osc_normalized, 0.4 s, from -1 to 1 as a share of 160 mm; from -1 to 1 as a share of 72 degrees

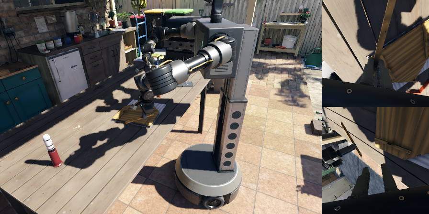R 451 -30 204, 0 70 -71, 0 -71 -70, 26. L 480 192 121, 16 -31 -94, 43 -84 35, 9. Base. Camera 375 1177 767, 0 -86 -51, -100 2 -4

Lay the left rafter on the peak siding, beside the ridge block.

[0.000, 0.000, 0.000, 0.000, 0.000, 0.000, 0.53, -0.166, -0.522, 0.169, -0.141, -0.053, -0.166, 1.00, 0.000, 0.000, 0.000]
